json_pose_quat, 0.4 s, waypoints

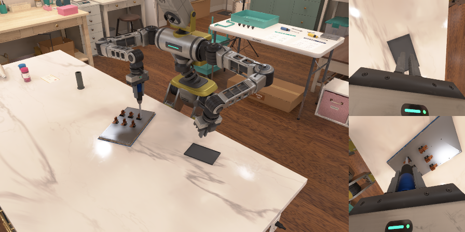R 356 -20 930, 0 2 -100, 100 -5 0, 31. L 347 393 873, -12 -32 -94, -94 34 0, 11. Base. Camera 1246 1035 1683, -62 -56 -54, -67 74 0
{"right": {"position": [0.356, -0.020, 0.930], "rotation": [0.006, -0.724, -0.689, -0.009], "gripper": 0.031}, "left": {"position": [0.347, 0.393, 0.873], "rotation": [0.144, 0.564, -0.807, 0.099], "gripper": 0.011}, "base": [0.000, 0.000, 0.000]}

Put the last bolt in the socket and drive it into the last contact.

{"right": {"position": [0.356, -0.021, 0.925], "rotation": [0.008, -0.724, -0.689, -0.010], "gripper": 0.000}, "left": {"position": [0.347, 0.393, 0.872]}}
